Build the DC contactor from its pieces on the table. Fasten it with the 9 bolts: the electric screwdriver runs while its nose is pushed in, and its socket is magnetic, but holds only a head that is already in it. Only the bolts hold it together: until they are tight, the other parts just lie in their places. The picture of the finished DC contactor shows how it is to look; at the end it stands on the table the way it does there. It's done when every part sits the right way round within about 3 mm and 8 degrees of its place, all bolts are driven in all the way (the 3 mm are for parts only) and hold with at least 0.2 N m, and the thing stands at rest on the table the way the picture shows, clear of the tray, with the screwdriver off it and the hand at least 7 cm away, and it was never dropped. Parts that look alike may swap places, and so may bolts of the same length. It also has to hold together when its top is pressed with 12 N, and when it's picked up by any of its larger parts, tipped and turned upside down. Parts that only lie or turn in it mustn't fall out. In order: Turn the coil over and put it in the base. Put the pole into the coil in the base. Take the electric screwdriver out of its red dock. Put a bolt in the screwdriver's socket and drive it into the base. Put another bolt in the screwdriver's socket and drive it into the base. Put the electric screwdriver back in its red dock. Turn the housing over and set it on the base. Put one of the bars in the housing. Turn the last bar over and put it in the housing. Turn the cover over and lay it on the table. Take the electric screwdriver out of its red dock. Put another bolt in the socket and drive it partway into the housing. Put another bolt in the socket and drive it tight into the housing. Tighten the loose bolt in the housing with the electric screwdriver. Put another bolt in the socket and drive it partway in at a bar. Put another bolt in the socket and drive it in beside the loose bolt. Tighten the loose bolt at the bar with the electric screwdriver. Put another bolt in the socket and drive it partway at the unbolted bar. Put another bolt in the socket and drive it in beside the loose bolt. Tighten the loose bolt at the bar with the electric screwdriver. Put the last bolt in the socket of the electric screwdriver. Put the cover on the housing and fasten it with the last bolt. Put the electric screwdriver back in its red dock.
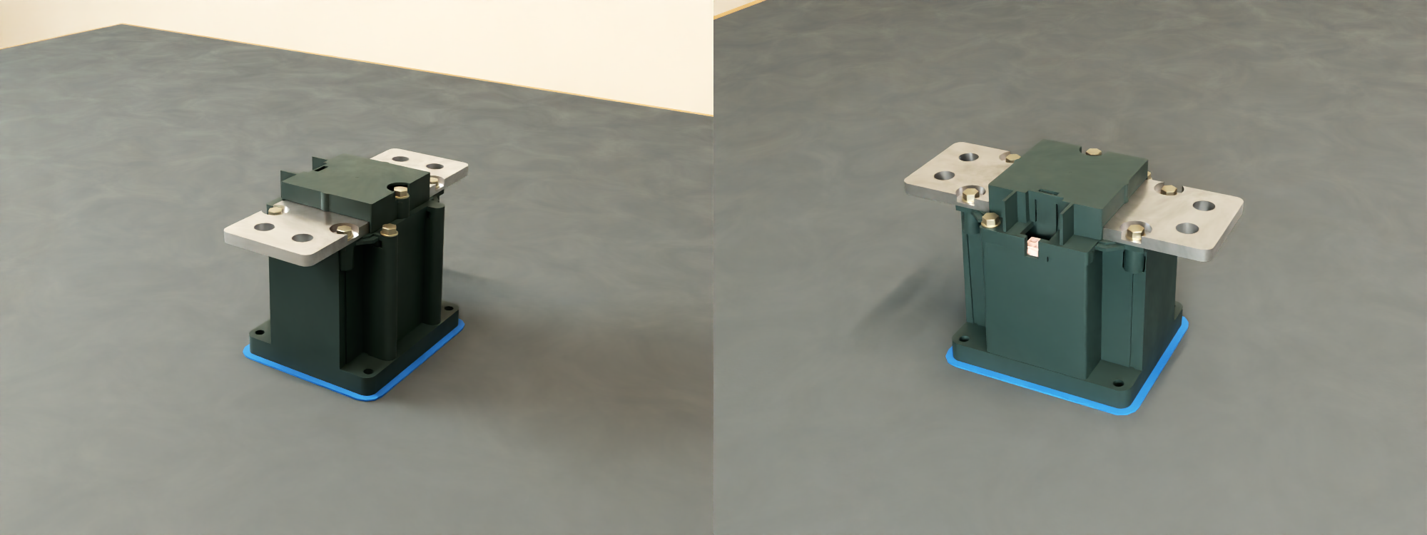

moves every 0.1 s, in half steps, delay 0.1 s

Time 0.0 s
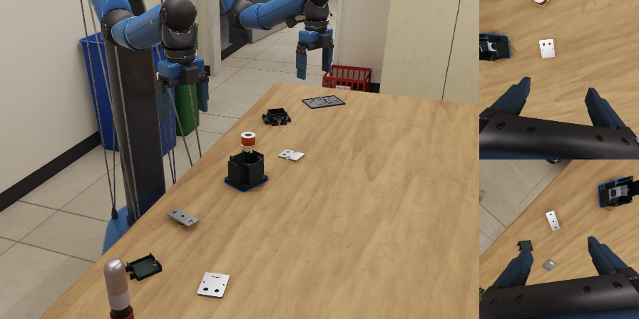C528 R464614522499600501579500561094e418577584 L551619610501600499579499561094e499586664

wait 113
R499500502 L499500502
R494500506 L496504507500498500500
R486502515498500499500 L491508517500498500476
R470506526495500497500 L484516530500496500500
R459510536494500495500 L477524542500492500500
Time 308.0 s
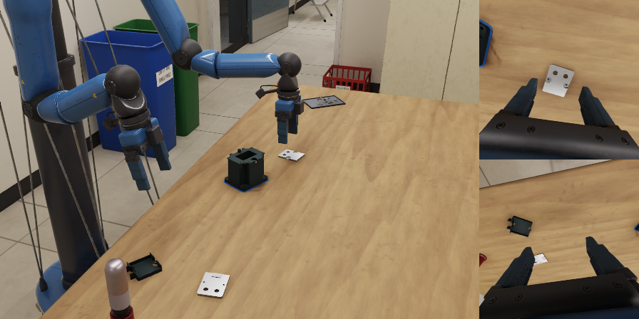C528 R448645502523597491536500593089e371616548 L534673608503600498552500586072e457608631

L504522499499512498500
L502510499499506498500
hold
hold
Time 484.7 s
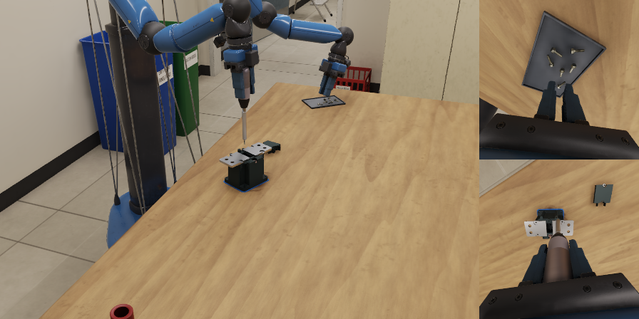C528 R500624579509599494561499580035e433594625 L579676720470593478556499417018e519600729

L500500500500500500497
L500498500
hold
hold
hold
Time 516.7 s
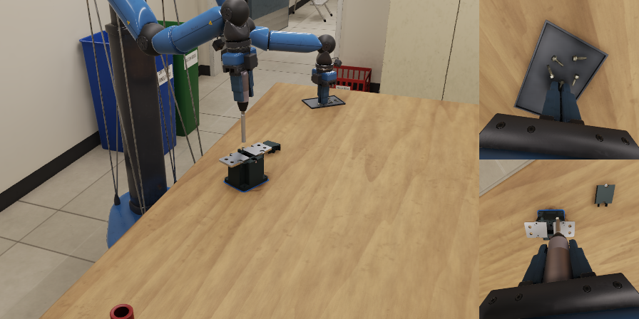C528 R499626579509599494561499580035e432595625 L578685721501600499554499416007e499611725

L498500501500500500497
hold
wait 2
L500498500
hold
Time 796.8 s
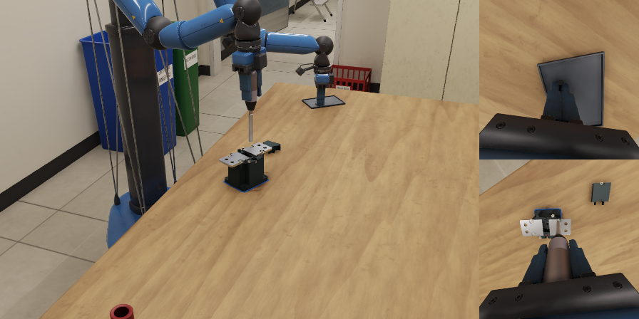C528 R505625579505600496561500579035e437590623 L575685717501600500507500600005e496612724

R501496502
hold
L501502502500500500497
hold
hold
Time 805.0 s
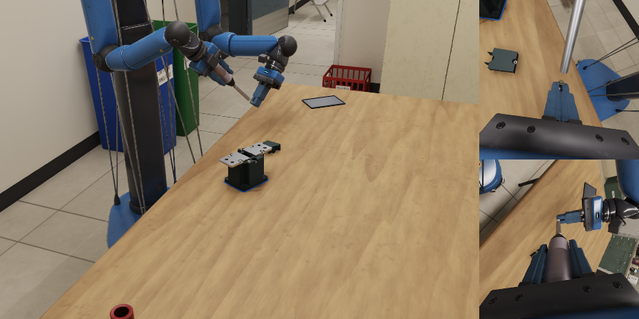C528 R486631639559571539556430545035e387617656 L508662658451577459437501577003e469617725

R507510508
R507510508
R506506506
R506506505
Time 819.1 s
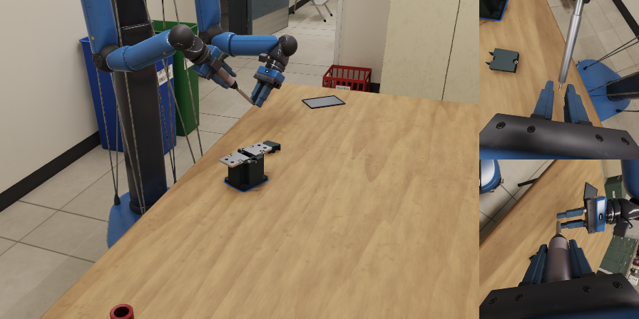C528 R488634641559571539556430545035e387617656 L509661659451577459437501578022e469617725

R470484470492502502500 L527486513494514487540
R457484455487502506500 L538488514491524478540
R446484441482504510500 L546490513489534470540
R437486431477504513500 L551496509487544464540
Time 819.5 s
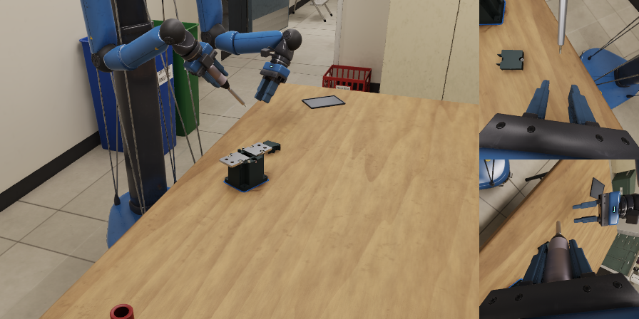C528 R479630631556577531560437550035e386617656 L517658662457582462454516587049e473617723

R431488425473504515500 L555502508486552460500
R428486422471506513500 L557506508486554460500
R426486422471506515500 L559506507488556460500
R426486422471504515500 L557506508492558459500
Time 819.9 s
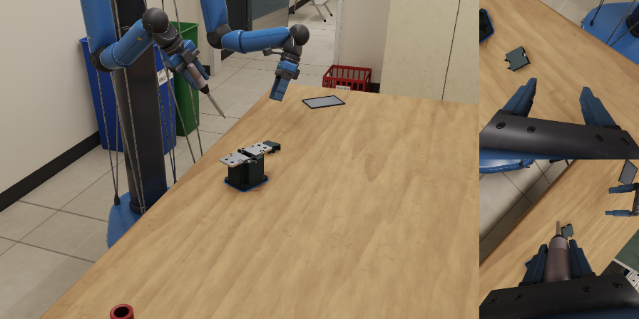C528 R465628616549586514566453558035e385617656 L528659663467589467493532594075e478616721

R426484422469504516500 L556504506492558461500
R425482420469506516500 L556502506495560464500
R425482420471506515500 L556502506498562465500
R428482422471506515500 L554500506500562466500
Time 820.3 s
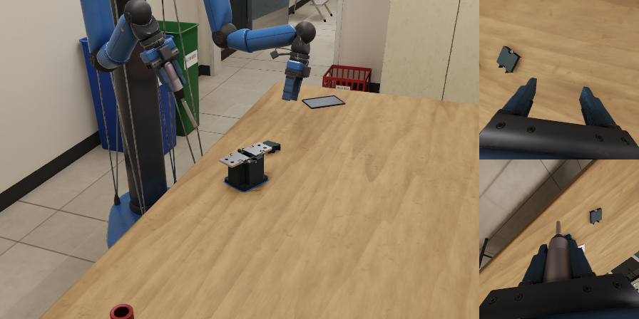C528 R446624597538592490573477564035e385617655 L543660665482595476551530581075e484615717

R432482427471506515500 L555500508503562468500
R441484437476504511500 L555500508505562469500
R451486450480504510500 L551500509506560473500
R466490464486502509500 L544500507508552477500
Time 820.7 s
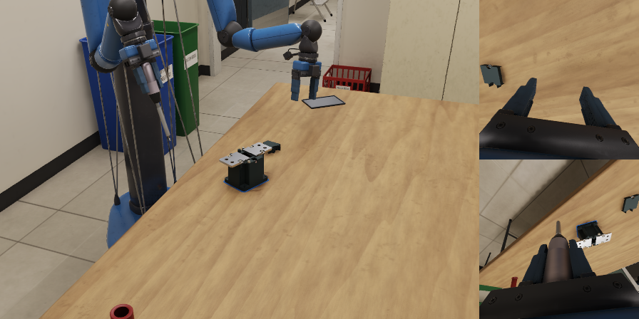C528 R434621584530592474577493564035e385617654 L553660666494598484584514552075e488614715

R478494477491502505500 L535500506507542481500
R489496491 L526500503504530486500
R496496499498500501500 L515498502504518493500
L507498502
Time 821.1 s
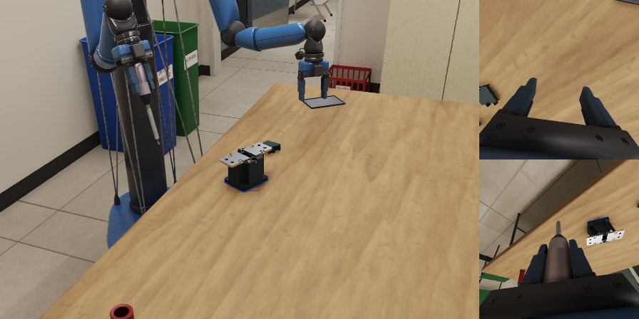C528 R430620580527591469577499563035e385617654 L561660667502599489597500525075e491612713

L501500502499502498500
hold
hold
R500498500
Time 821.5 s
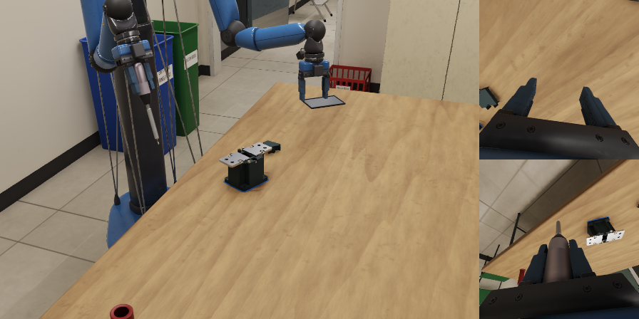C528 R430620580527591469577499563035e385617654 L561660667503599489597500524075e491612713

B500499501
B501495503
B503488507
B506480511
B508472516
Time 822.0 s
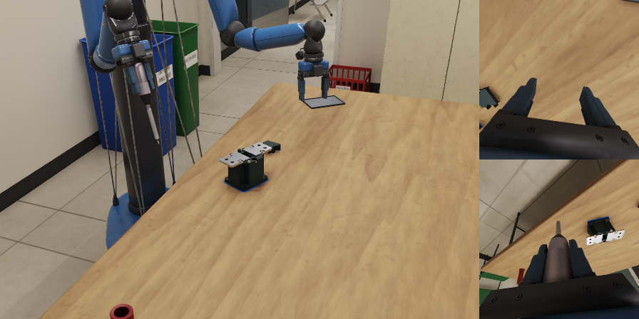C528 R431620578527591469576500565035e384617649 L560660667503599489597500526075e488612710

B510465520
B512459524
B514454527
B515448530
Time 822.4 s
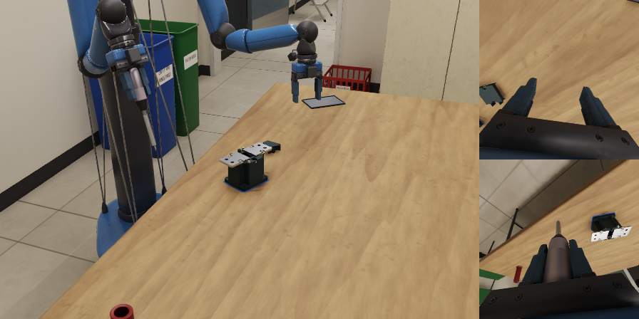C528 R429620565529591471572499570035e378617632 L552660662504599489595500532075e477612700

B516444533
B518440536
B519437537
B520435538
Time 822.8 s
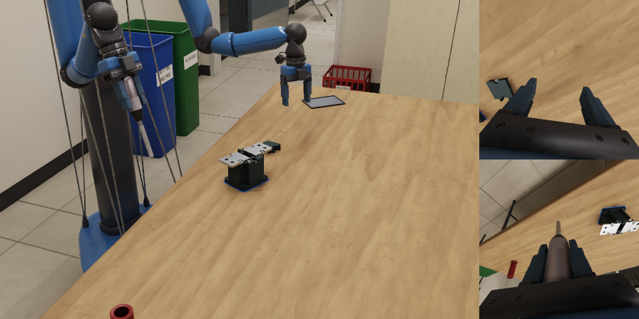C528 R430620548531591474565499576035e373617612 L543660656505599489591500541075e466612689

B520434539
B520434539
B520434539
B520436538
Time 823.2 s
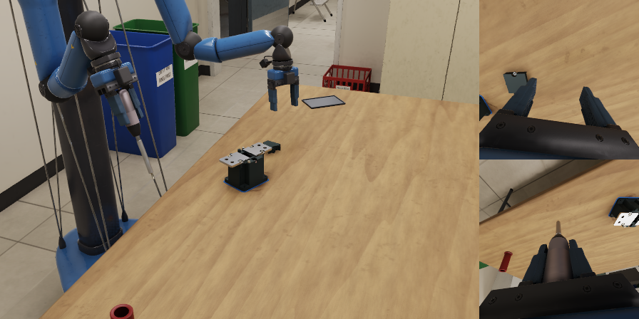C528 R433620522535591478554499584035e368617575 L531660644506599490585500553075e449612664

B518438536
B517442534
B516445532
B515450530
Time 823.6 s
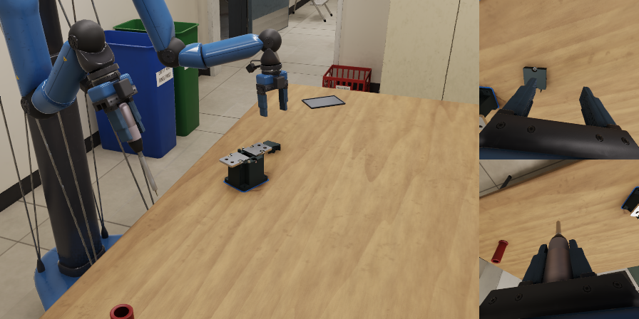C528 R438620502537591482545499589035e368617548 L522660634508599491579499562075e439612645

B513456527
B511462523
B509468518
B507475514
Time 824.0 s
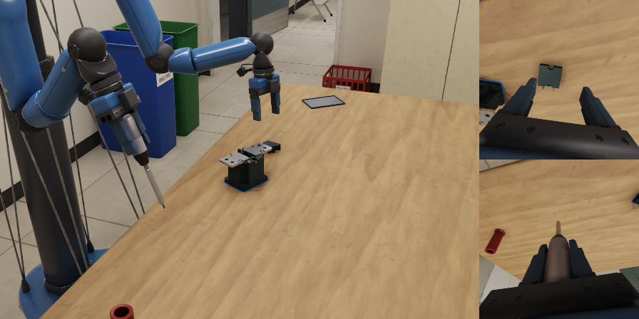C528 R444620488538591485538499593035e369617530 L517660626508599492574499568075e433613632

B505482510
B502490506
hold
hold
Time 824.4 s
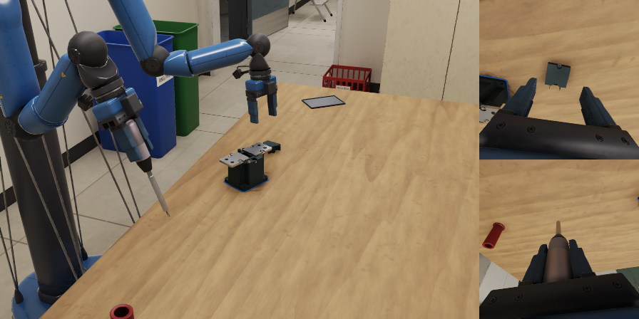C528 R446620483539591486535499594035e370617524 L515660623508599492572499570075e431612628

hold
hold
hold
hold
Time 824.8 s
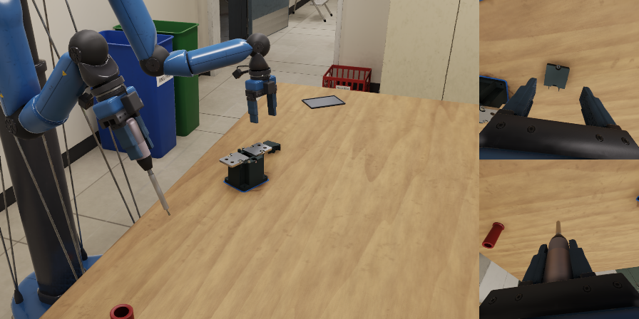C528 R446620484539591486535499594035e370617525 L515660624508599492572500570075e431612629

hold
hold
hold
hold
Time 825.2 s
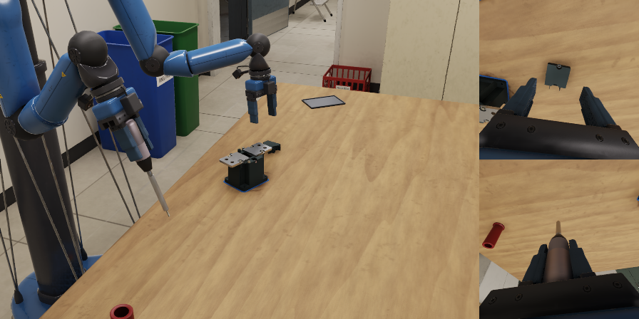C528 R445620483539591486535499594035e370617525 L515660624508599492572500570075e431612629

hold
hold
hold
hold
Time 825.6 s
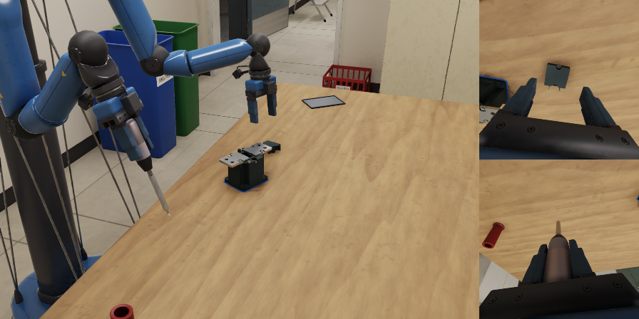C528 R446620484539591486535499594035e370617525 L515660624508599492572500570075e431612629

hold
hold
hold
hold
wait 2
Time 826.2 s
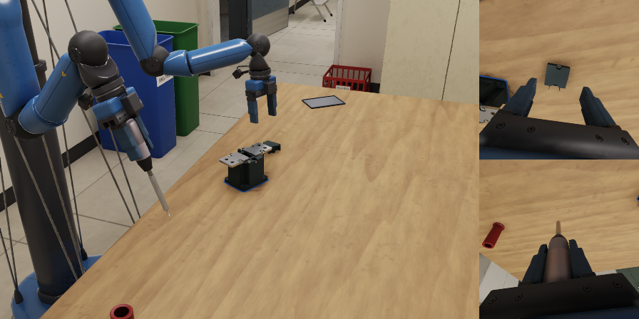C528 R446620483539591486535499594035e370617525 L515660624508599492572500570075e431612629

hold
hold
hold
hold
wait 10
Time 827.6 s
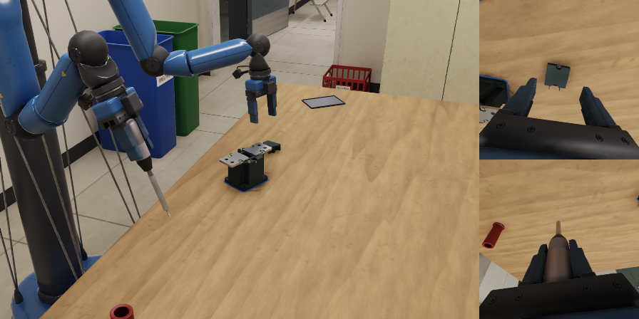C528 R446620484539591486535499594035e370617525 L515660624508599492572500570075e431612629

hold
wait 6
L501504498
L505518490
L512534484
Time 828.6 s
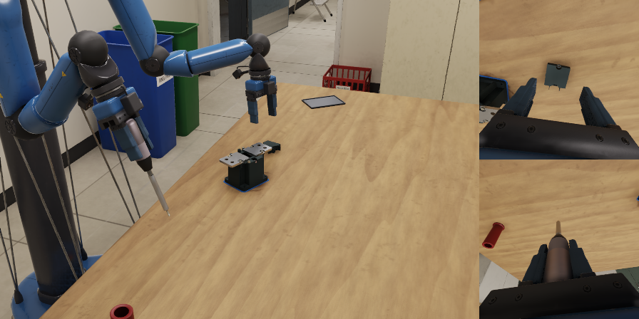C528 R445620484539591486535499594035e370617525 L515661623508599492572500570075e432612628

L522552476
L525558471501502498500
L520546475
L512528486
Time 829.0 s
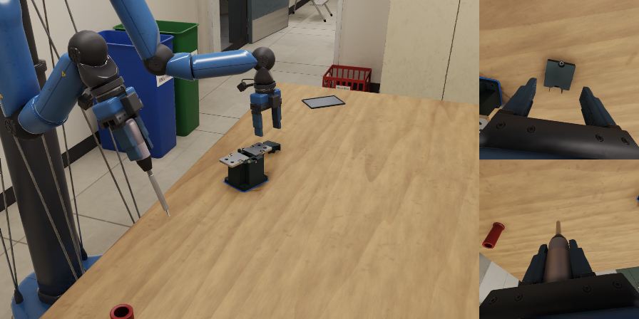C528 R446620484539591486535499594035e370617525 L520672618508599493573499569075e436611627

L506512494
hold
hold
hold
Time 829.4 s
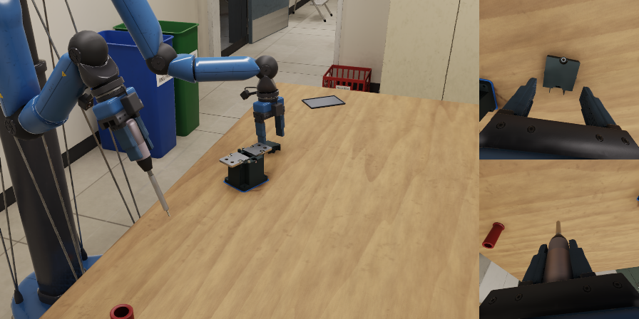C528 R445620484539591486535499594035e370617525 L521675617509599493573499569075e437610626

hold
hold
hold
hold
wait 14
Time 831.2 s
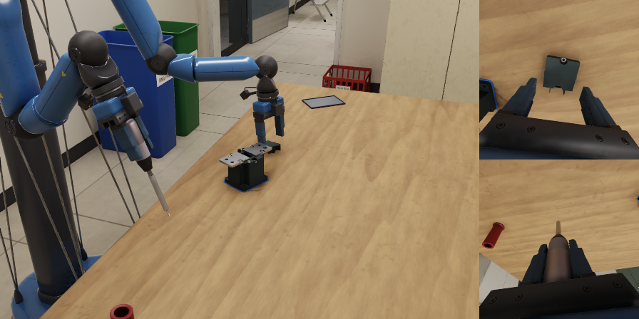C528 R446620484539591486535499594035e370617525 L521675617509599492573499569075e437611626

hold
L499504498
L499512498
L501518498
L501522498
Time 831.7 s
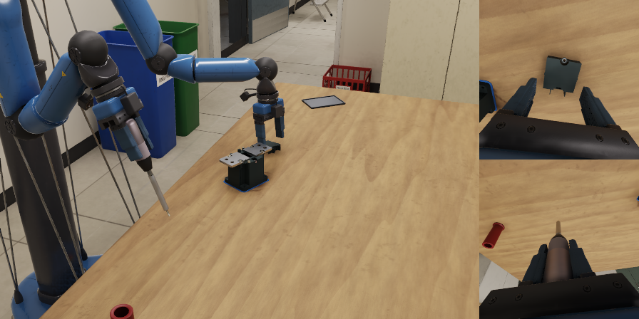C528 R445620484539591486535499594035e370617525 L521678616509599492573499569075e437610626

L501524498
L502522499
L502514499
L502506499
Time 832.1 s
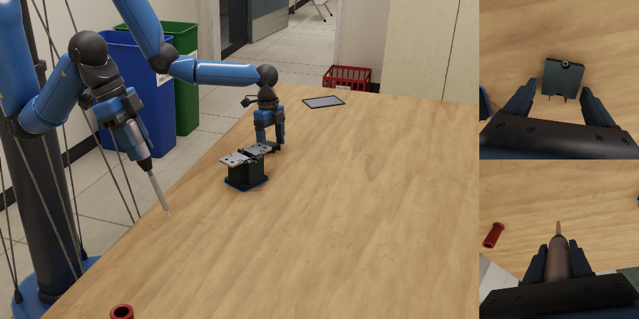C528 R446620484539591486535499594035e370617525 L521682616509599492573499569075e438610626

hold
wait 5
L501498502
hold
L500498500
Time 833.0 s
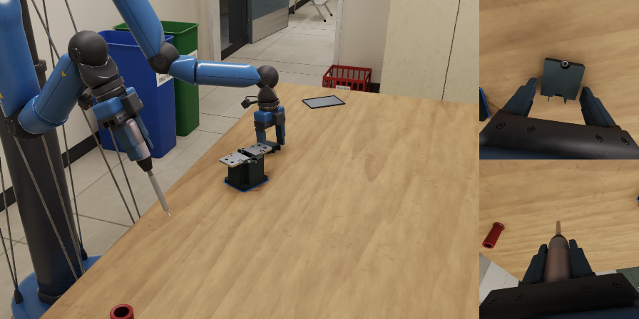C528 R446620484539591486535499594035e370617525 L522682616509599492573499569075e439610626

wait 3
L500498500499500502460
L500498500499500502460
L499500502500500500460
hold
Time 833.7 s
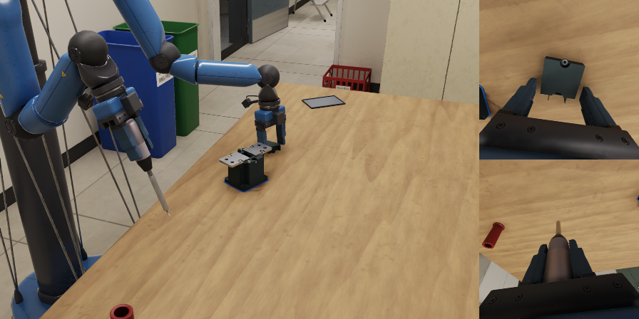C528 R446620484539591486535499594035e370617525 L522682616508599492573500569075e439609626

L498500501500500500460
L500498500500500500490
L500498500500500500490
L500500500500500500490
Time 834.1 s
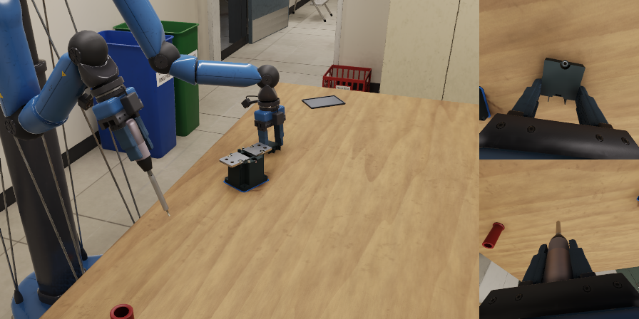C528 R445620484539591486535499594035e370617525 L522682616508599492573500569059e439609626

L500500500
hold
hold
hold
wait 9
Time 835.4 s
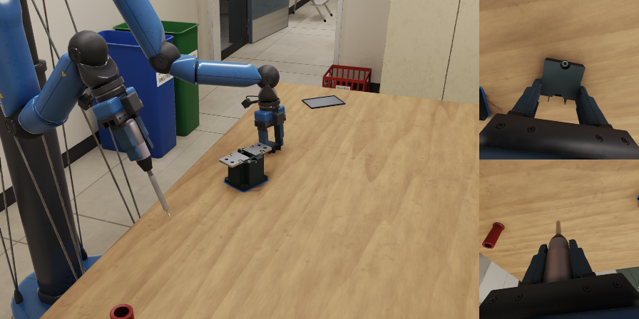C528 R446620484539591486535499594035e370617525 L522682616508599492572500569059e439609626

hold
L498492501
L498482501
L498468494
L498454488
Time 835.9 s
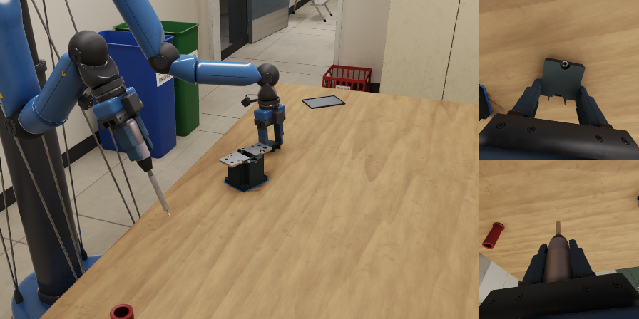C528 R446620484539591486535499594035e370617525 L522681616508599492573500569059e439610626

L495442476
L491434465502500501500
L485432452503500503500
L480432441503502503500
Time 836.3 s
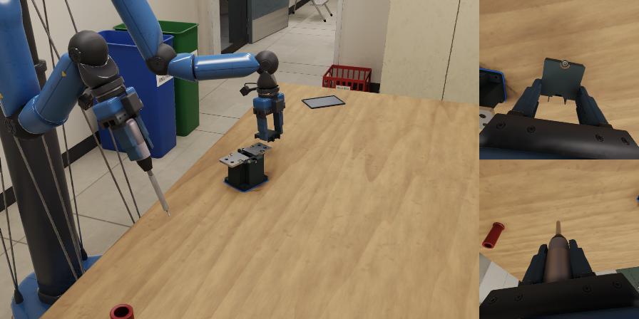C528 R446620484539591486535499594035e370617525 L520668611508599493572499569059e437610624

L476440434503502503500
L472448429501500504500
L470460423502500506500
L472476416504500505500
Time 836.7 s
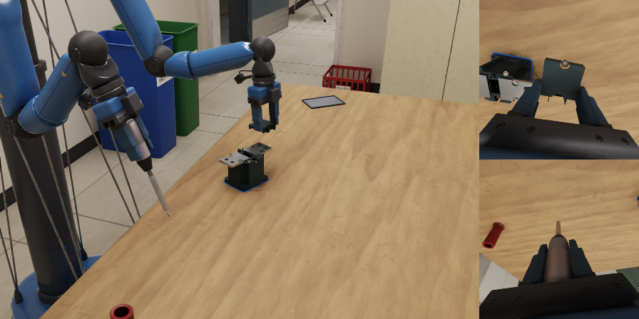C528 R446620484539591486535499594035e370617525 L514654594506600495573499569059e436610618

L474492414503500503500
L472504415503500503500
L475512424501500504500
L481512439501502504500
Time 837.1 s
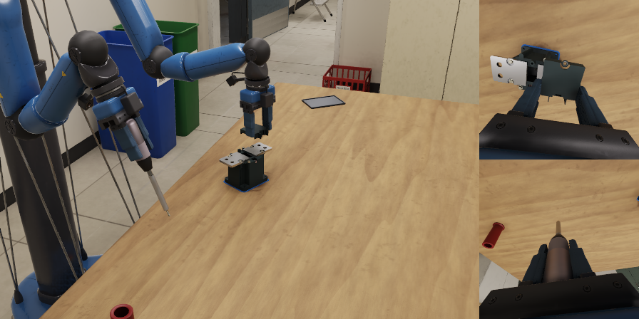C528 R446620484539591486535499594035e370617525 L509652577503600498573499569059e437609612

L486510454
L489506470501500502500
L495502483
L498500494
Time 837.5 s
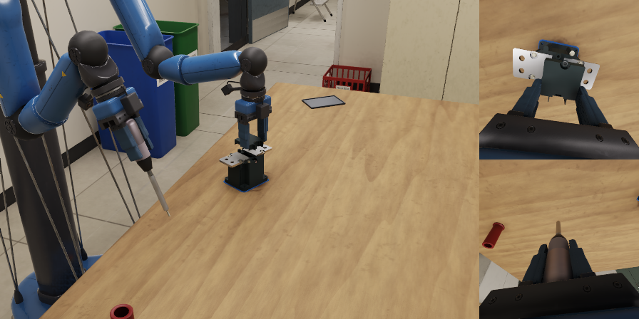C528 R446620483539591486535499594035e370617525 L505655566501600499573500568059e438607607

hold
hold
hold
hold
hold
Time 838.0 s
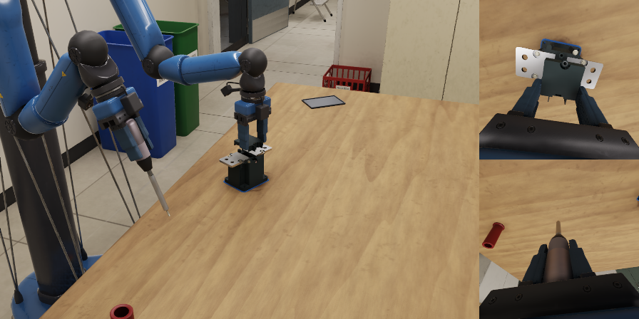C528 R446620484539591486535499594035e370617525 L505655566501600499573500568059e438607607

hold
hold
hold
hold
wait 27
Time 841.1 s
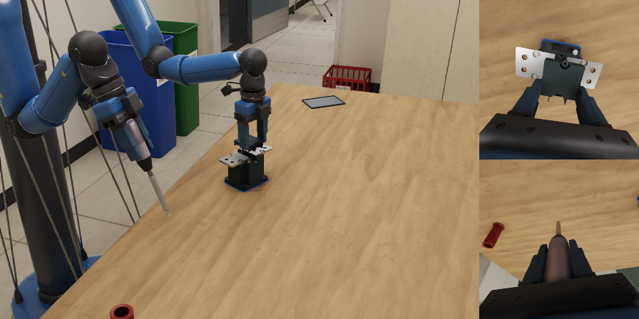C528 R446620484539591486535499594035e370617525 L505655566501600499573500568059e438607607

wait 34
L494506502
L487512504
L485516505
L489518504
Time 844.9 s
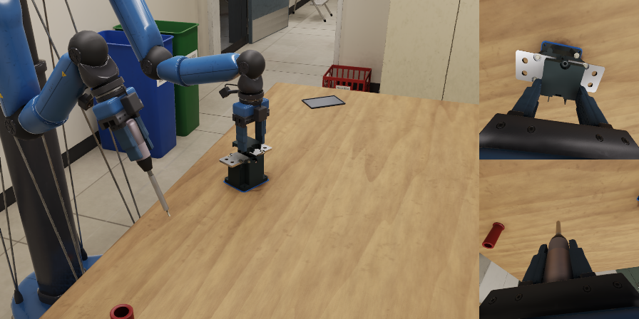C528 R446620483539591486535499594035e370617525 L503657566501600499573500568059e436608608

L493514504
hold
hold
hold
hold
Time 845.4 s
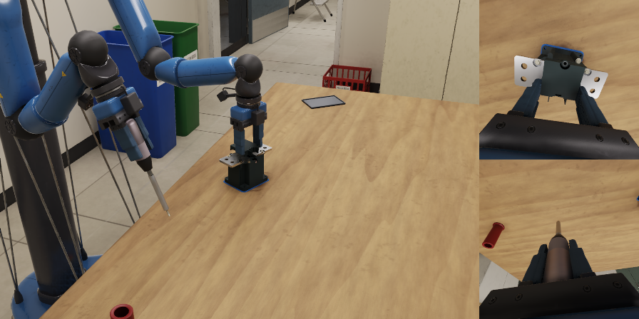C528 R446620483539591486535499594035e370617525 L502659567501600499573500568059e435609609

hold
L498504499
L499508498
L500508500
L500506500
L499508502
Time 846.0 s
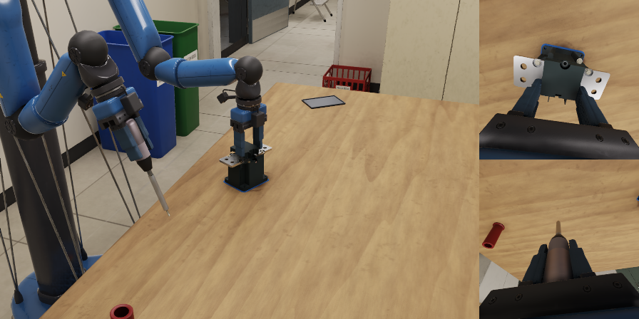C528 R446620483539591486535499594035e370617525 L502661566501600499573500568059e435609609

L499508502
L500498500
L498498501
L500500500
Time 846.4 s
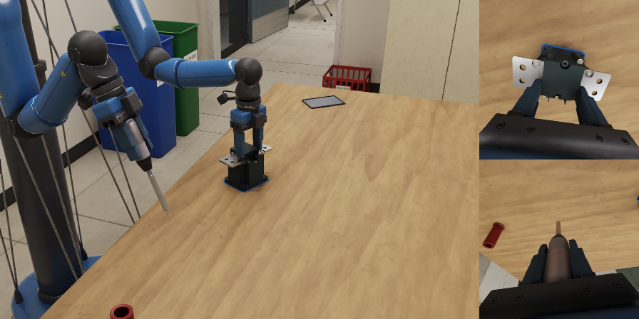C528 R445620484539591486535499594035e370617525 L502661567501600499573500568059e435609609

hold
hold
hold
hold
hold
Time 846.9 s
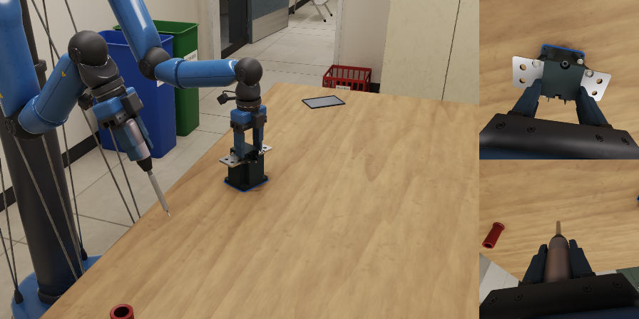C528 R446620484539591486535499594035e370617525 L502661566501600499573500568059e435609609

hold
hold
hold
hold
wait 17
